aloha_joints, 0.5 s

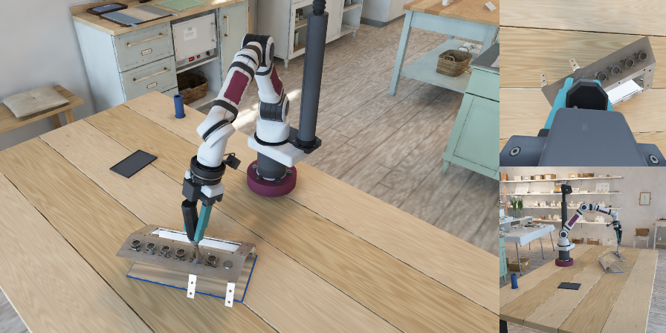R joints -26 32 76 -34 73 13, 477 175 236, 25 -10 -96, -6 -99 9, 28. Camera 838 678 850, -59 -55 -59, -68 73 0
[-0.449, 0.563, 1.320, -0.591, 1.273, 0.233, 0.35]

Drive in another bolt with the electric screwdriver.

[-0.428, 0.467, 1.484, -0.523, 1.101, 0.296, 0.00]
